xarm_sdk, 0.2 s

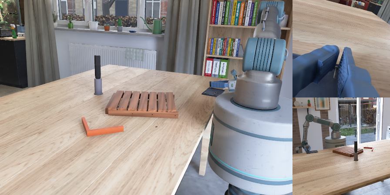R 260 -507 31, 98 -4 -18, -5 -100 -6, 6. Base. Camera 66 942 405, 37 -87 -32, -92 -40 3
arm.set_servo_cartesian([259.7, -507.3, 31.2, -162.6, -79.1, -20.2])
arm.set_gripper_position(54)
base.move(0.0, 0.0, 0.0)

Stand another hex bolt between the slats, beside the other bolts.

arm.set_servo_cartesian([260.1, -508.2, 33.3, -162.7, -79.1, -20.2])
arm.set_gripper_position(68)
